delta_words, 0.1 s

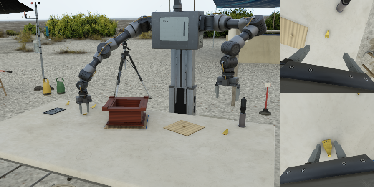R -437 675 2043, 0 100 0, 88 0 48, 43. L 504 460 1611, 0 100 0, 79 0 -62, 110. Base. Camera 698, -1 26 97, 100 2 0

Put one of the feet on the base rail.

R down 10 near 1 tipaway 0 L right 0
